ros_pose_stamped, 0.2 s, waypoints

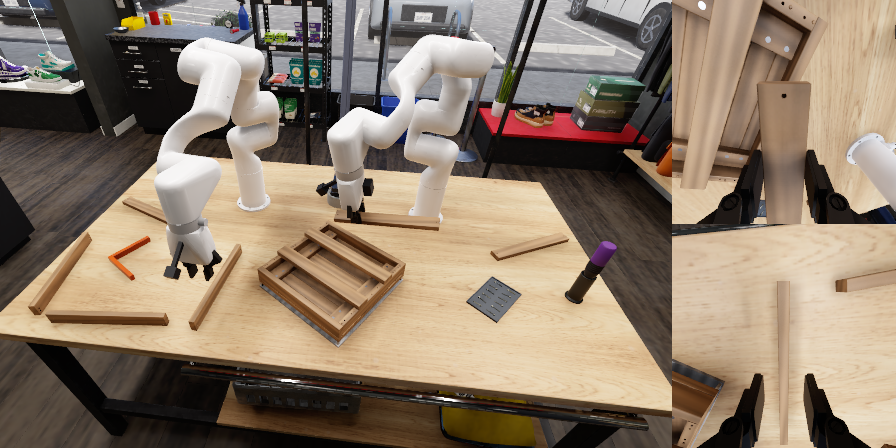R 548 -313 134, 1 0 -100, -8 -100 0, 36. L 315 77 189, -16 19 -97, -97 16 19, 37. Camera 1147 88 807, -78 -7 -63, -11 99 3
right_pose: {position: {x: 0.5483, y: -0.3134, z: 0.1344}, orientation: {x: -0.999, y: 0.041, z: -0.003, w: 0.000}}
right_gripper: {position: 0.0362}
left_pose: {position: {x: 0.3151, y: 0.0770, z: 0.1891}, orientation: {x: 0.635, y: -0.763, z: -0.125, w: 0.003}}
left_gripper: {position: 0.0370}

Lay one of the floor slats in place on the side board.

right_pose: {position: {x: 0.5481, y: -0.3134, z: 0.1347}, orientation: {x: -0.999, y: 0.041, z: -0.003, w: 0.000}}
left_pose: {position: {x: 0.2978, y: 0.0572, z: 0.1784}, orientation: {x: 0.533, y: -0.845, z: -0.047, w: -0.005}}
left_gripper: {position: 0.0000}
